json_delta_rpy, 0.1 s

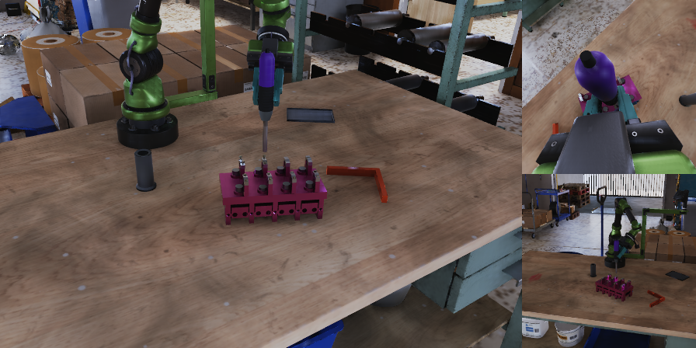R 450 96 249, 55 -46 -69, -64 -77 0, 31. Camera 1270 -463 631, -72 49 -49, 55 84 2

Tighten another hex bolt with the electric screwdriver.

{"arm": {"position": {"x": -2.3, "y": 0.7, "z": -0.8}, "grip": 0.00}}
